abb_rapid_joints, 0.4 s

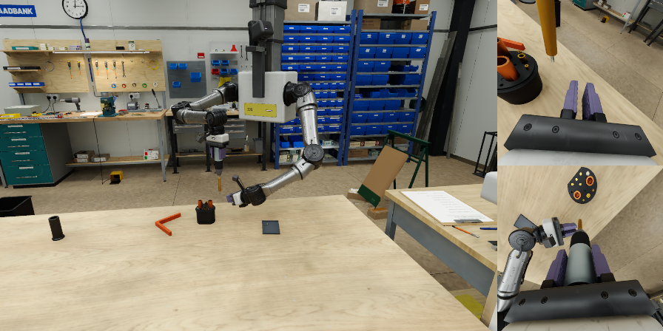R joints 76 14 -83 91 77 -94 -101, 507 11 312, -1 0 -100, -5 -100 0, 37. L joints 37 27 -70 68 -51 54 -104, 468 48 88, -16 -92 -35, -99 16 0, 12. Torso joints 464. Base. Camera 1534 801 689, -81 -49 -32, -52 86 -1
T_ROB_R: MoveAbsJ [75.7,14.3,-83.4,91.4,76.7,-93.5,-101.4], vmax, fine, tool0;
T_ROB_R: g_MoveTo 37.3;
T_ROB_L: MoveAbsJ [37.3,27.3,-69.6,68.0,-50.8,54.4,-103.5], vmax, fine, tool0;
T_ROB_L: g_MoveTo 11.9;
Set_torso [464.0];
Set_base [0.0,0.0,0.0];

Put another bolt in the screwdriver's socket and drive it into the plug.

T_ROB_R: MoveAbsJ [76.4,14.1,-82.4,78.4,76.5,-91.5,-111.3], vmax, fine, tool0;
T_ROB_R: g_MoveTo 0.2;
T_ROB_L: MoveAbsJ [37.2,24.6,-62.9,64.0,-46.0,50.8,-103.6], vmax, fine, tool0;
T_ROB_L: g_MoveTo 31.9;
